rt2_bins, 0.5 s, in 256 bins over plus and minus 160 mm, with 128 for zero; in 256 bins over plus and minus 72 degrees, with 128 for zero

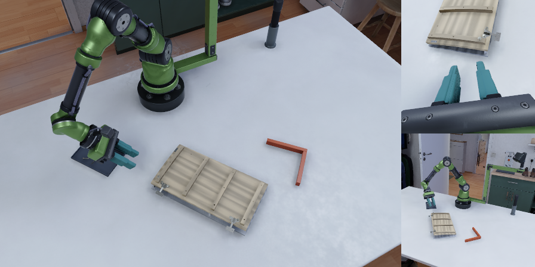R 271 -202 85, 39 60 -69, 84 -54 0, 30. Camera 854 -260 967, -53 26 -81, 45 90 0

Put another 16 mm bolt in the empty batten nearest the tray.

0 64 83 105 71 162 102 176
